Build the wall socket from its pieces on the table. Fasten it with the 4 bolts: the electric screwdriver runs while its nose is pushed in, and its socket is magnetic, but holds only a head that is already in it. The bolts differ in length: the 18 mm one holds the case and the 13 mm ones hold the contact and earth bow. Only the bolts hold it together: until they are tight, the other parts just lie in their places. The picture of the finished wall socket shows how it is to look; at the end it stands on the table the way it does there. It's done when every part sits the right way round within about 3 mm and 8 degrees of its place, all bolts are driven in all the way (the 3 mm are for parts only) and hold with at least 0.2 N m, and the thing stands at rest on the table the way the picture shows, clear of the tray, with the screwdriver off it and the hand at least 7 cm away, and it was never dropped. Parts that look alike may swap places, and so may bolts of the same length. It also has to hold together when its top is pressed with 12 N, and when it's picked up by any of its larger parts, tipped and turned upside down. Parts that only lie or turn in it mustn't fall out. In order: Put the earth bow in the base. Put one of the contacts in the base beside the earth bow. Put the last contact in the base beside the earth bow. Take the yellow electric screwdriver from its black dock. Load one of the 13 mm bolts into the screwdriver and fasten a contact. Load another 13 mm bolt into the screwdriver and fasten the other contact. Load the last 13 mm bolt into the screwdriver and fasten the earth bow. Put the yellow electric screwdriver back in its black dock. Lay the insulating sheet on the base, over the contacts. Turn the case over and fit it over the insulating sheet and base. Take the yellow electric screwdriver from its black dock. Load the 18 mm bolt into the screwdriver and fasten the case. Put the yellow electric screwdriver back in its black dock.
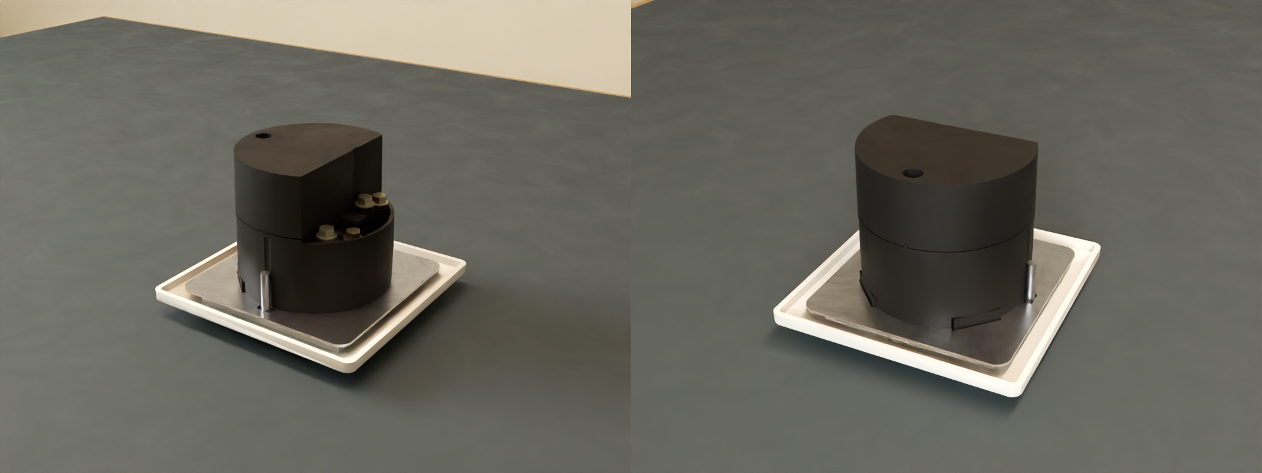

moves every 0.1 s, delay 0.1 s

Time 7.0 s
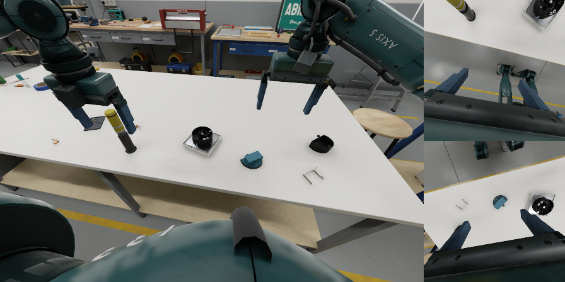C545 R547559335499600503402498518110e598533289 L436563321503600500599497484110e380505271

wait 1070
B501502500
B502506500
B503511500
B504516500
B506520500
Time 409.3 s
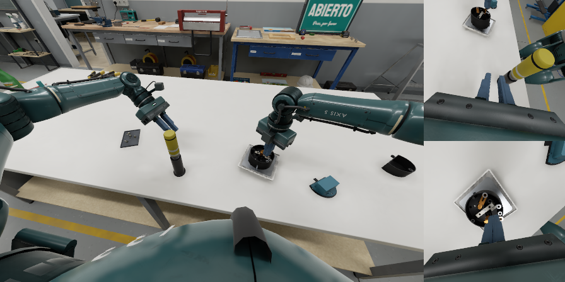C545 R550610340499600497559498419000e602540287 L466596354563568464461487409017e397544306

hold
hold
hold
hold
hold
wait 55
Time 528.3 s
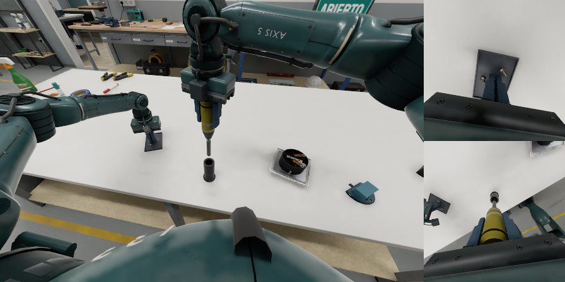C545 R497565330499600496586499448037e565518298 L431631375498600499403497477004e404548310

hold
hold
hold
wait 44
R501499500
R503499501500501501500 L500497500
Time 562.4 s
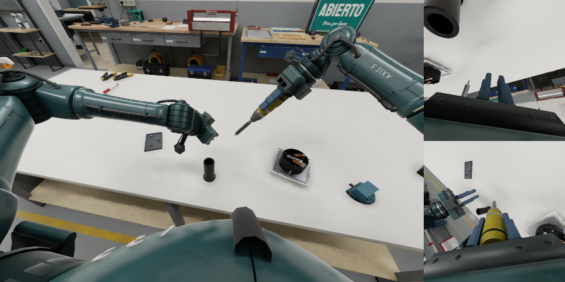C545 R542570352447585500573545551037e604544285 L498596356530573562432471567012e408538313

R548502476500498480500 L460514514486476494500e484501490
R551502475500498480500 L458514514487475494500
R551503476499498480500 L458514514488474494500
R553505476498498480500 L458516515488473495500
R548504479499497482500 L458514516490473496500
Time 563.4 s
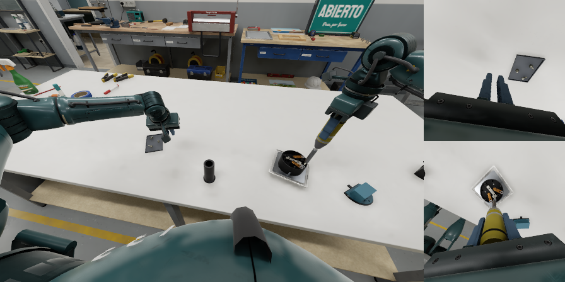C545 R585580332502600498583500556037e621538268 L453614372494592539402501482013e396545305

R499502501 L462515514496472499500e504503504
Re499502501 L468517512497472500500
L476518510498473501500
L485519507498477501500
R500500499 L491517505499483501500
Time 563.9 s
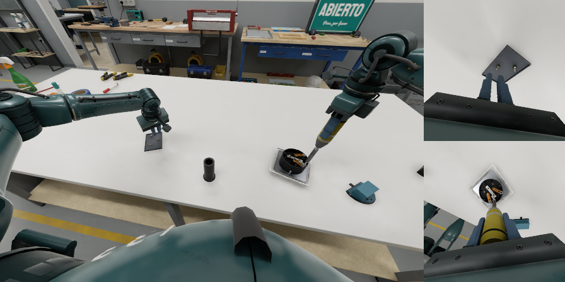C545 R585578332503600498583499556037e621537268 L436620379478594525423499436013e400545308

L496510503500490501500
R500499500 L499504501500496501500
hold
L500500500500500500500
L500500500
hold
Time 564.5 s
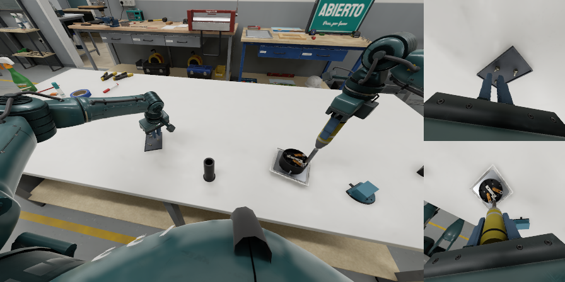C545 R585579332503600498583499556037e621537268 L434625380474594521433498426013e404548310

hold
hold
hold
hold
hold
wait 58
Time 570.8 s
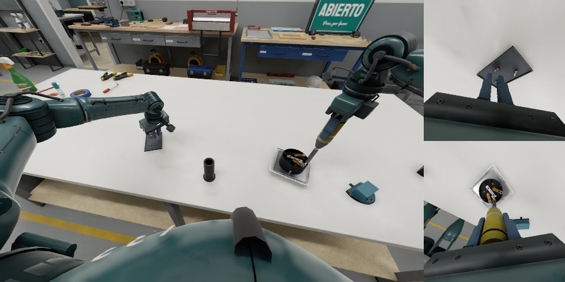C545 R585579332503600498583499556037e621537268 L434625380474594522433498426013e404548310

hold
hold
hold
hold
hold
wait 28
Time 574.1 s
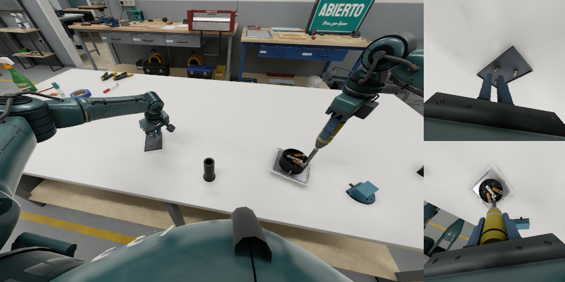C545 R585579332503600498583499556037e621537268 L434625380474594522433498426013e404548310

hold
hold
hold
hold
hold
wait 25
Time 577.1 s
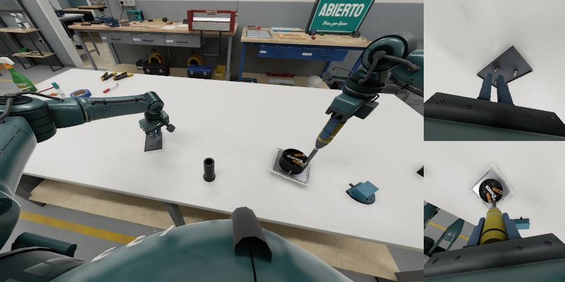C545 R585579332503600498583499556037e621537268 L434625380474594522433498426013e404548310

hold
hold
hold
hold
hold
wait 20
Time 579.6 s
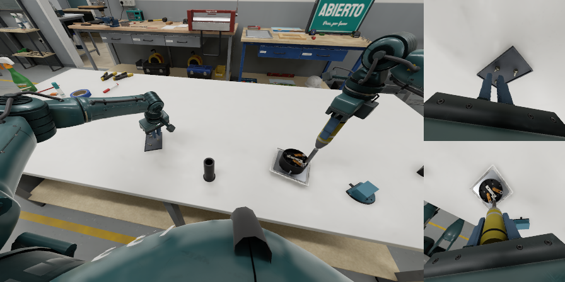C545 R585579332503600498583499556037e621537268 L434625380474594522433498426013e404548310

R499500501
R498501501
R498501501
R499501500
R500501500
R501501499
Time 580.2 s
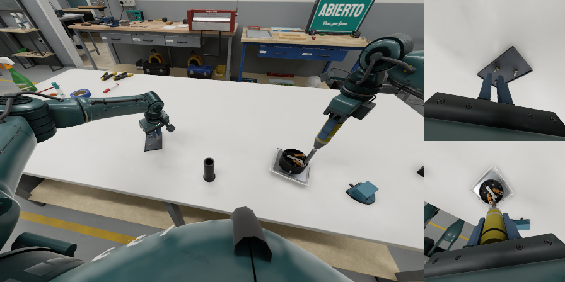C545 R584580333503600498583499556037e621538268 L434625380474594522433498426013e404548310

hold
hold
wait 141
R501500500
R502500500
R503500499
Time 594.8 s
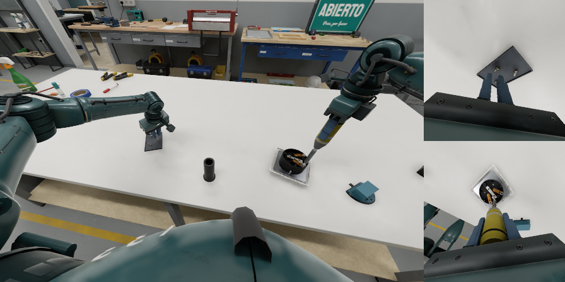C545 R584580333502600498583499556037e621538268 L434625380474594522433498426013e404548310

R502499499
hold
R499500499
R498500499
hold
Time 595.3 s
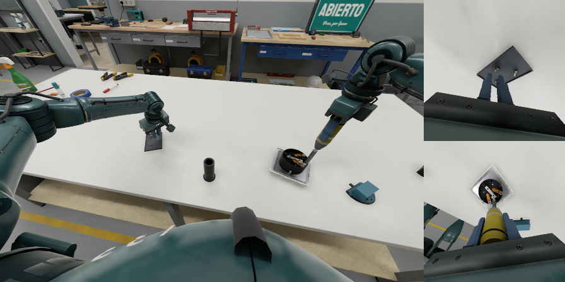C545 R585581332502600498583499556037e621538267 L434625380474594522433498426013e404548310

hold
R500499500
hold
hold
R500499500499500499500
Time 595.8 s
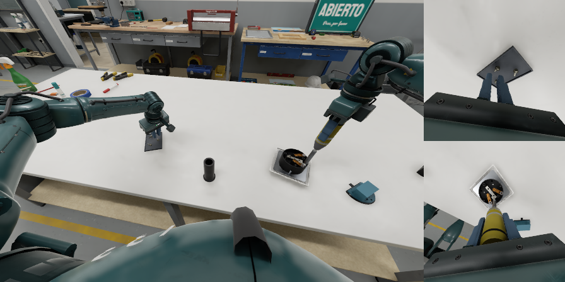C545 R585581333502600498583499556037e621538267 L434625380474594522433498426013e404548310

hold
hold
hold
hold
hold
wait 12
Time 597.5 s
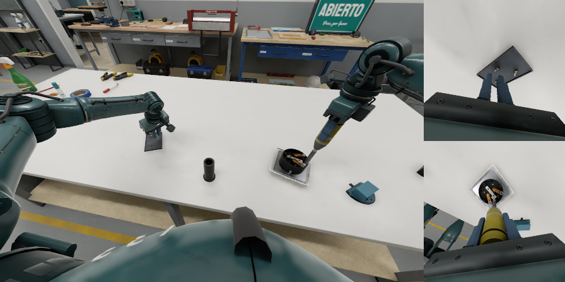C545 R585581333503600498583499556037e621538268 L434625380474594522433498426013e404548310

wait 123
R500499499
R499500500
R499501500
hold
R500500500
R500501500
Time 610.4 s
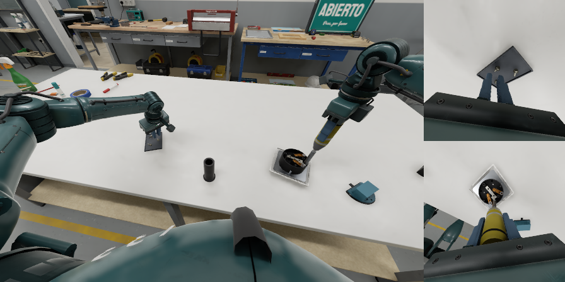C545 R584582333503600497583499556037e621538268 L434625380474594522433498426013e404548310

hold
hold
hold
hold
hold
hold
hold
hold
hold
hold
hold
hold
hold
hold
hold
hold
hold
hold
R500499499
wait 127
R500501500
R500502500
R501503499
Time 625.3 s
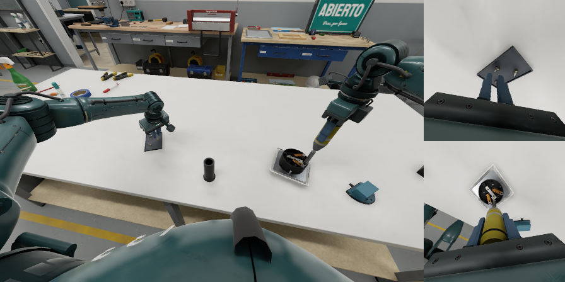C545 R584582333503600498583499556037e621539268 L434624380474594522433498426013e404548310

R501504499
R501504500
hold
R500504500
hold
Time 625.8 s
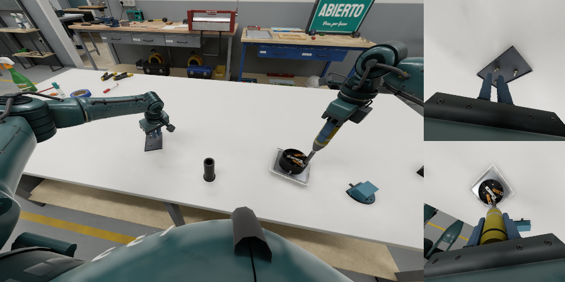C545 R584583333503600497583499556037e621539268 L435625380474594522433498426013e404548310

hold
hold
R500504500
hold
hold
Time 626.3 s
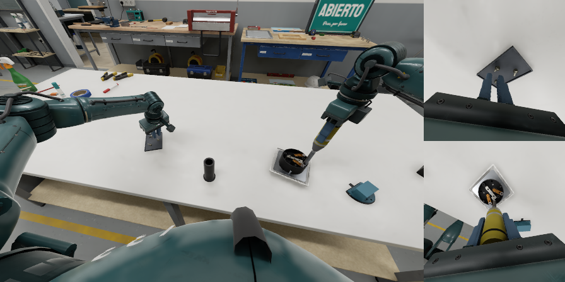C545 R584583333503600497583499556037e621539268 L435625380474594522433498426013e404548310

L500500500
hold
R500504499
hold
R501504499
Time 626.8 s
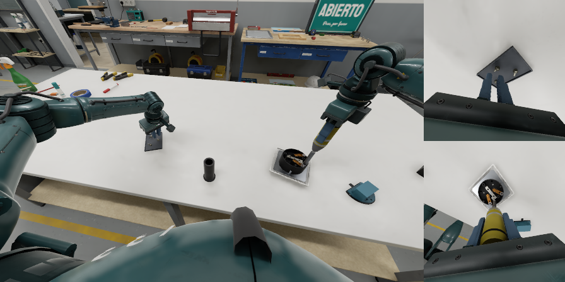C545 R584583333504600498583498556037e621539268 L434624380474594522433498426013e404548310

hold
R500504500
hold
hold
hold
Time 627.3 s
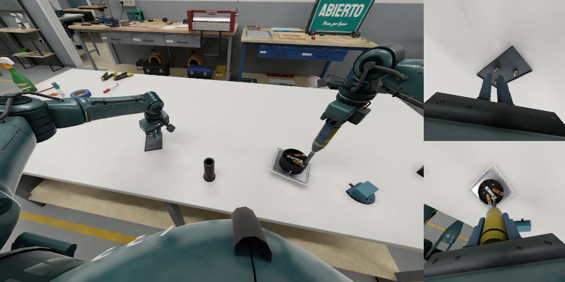C545 R584584333503600497583499556037e621539268 L434624380474594522433498426013e404548310

hold
R500504500
hold
R500504500
hold
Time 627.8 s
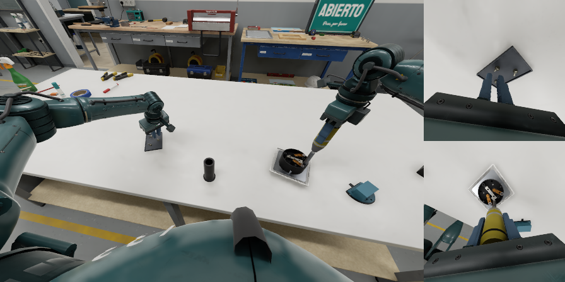C545 R584584333503600497583499556037e621539268 L434624380474594522433498426013e404548310

hold
hold
hold
hold
hold
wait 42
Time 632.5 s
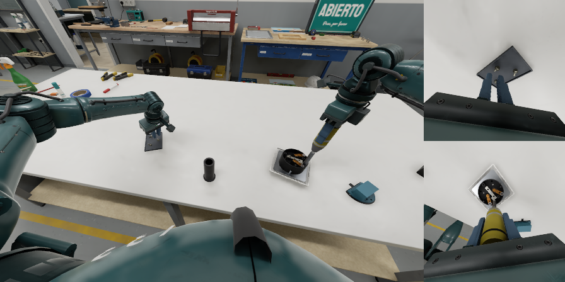C545 R584584333504600497583499556037e621539268 L434624380474594522433498426013e404548310

hold
hold
hold
hold
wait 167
R500502500 L500502500500497500500
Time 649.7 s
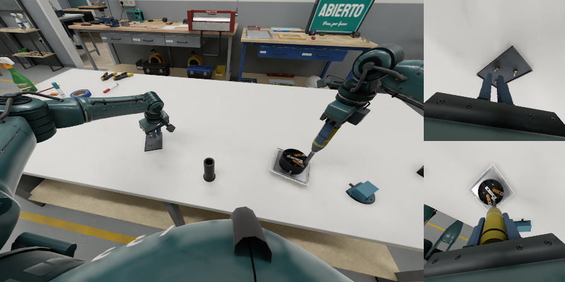C545 R584584333504600497583499556037e621539268 L434624380474594522433498426013e404548310

R500499500 L499505500499495500500
R500491500 L498510502499494500500
R500484500 L496513503500493500500
R500476500 L496512502500495500500
R500476500 L498508500
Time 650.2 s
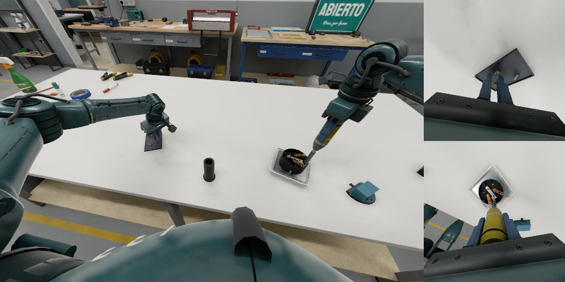C545 R584581333503600497583499556037e620538268 L433628381472594518439497421013e406550311

R500482500
R500490500 L499501500
R500495500
hold
R500499500
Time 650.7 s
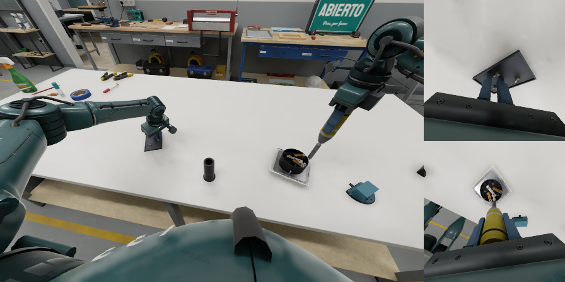C545 R584573333503600497583499556037e620535269 L433630381472594518440497420013e407551312

L500500500500500500487
hold
hold
hold
hold
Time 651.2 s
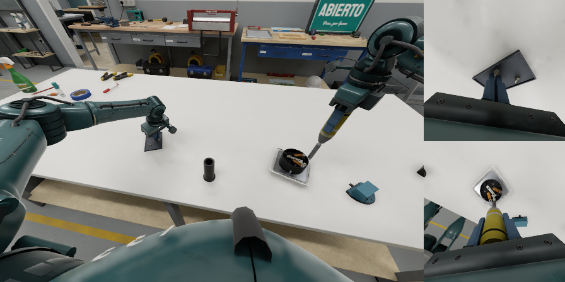C545 R584573333503600497583499556037e620535269 L433630381472594518440497420003e407551311

hold
hold
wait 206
R499499500501500501500
R496499501501500502500 L500497500
R488500503501500505500 L501492499
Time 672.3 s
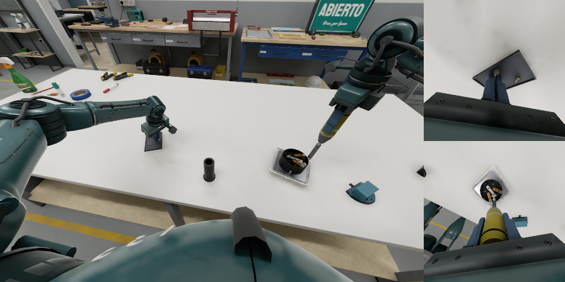C545 R584573333503600498583499556037e620535269 L433630381472594518440497420004e407551311

R475502507503501510500 L504484499500499499500
R465505511504501516500 L510479497500498498500
R458507514505501521500 L518478494500495496500
R453507516505502524500 L528480490499493495500e504490503
R449507518505503525500 L539482486499492494500
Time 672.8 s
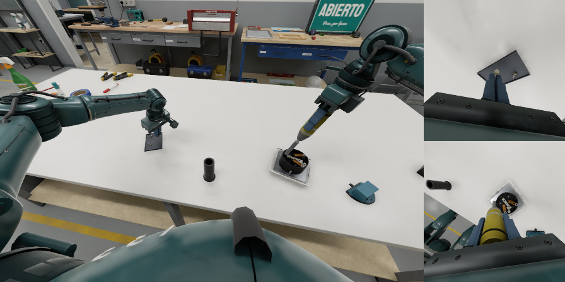C545 R570576337480598503582515555037e619540271 L437622380474595517443499418004e406548311

R447506518506502525500 L547484483499490493500
R448504516506502525500 L548487482498489492500
R448502514505502525500 L547488482498489492500e516497508
R449501514505501524500 L547488482498489492500
R452501514505501522500 L548486483498489492500
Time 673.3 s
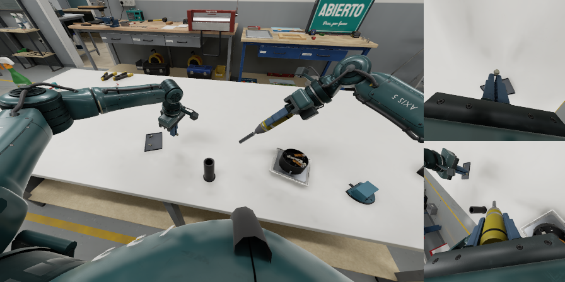C545 R542578346439578513570545555037e614552274 L461614371484598511460504409004e412546315

R460502512504501518500 L549484483497490493500
R470504509502501512500 L546485484497491494500
R480505506501501507500 L539488486498491494500e519496506
R488504503 L528491489499493495500
R494502501501500501500 L516494494499496497500
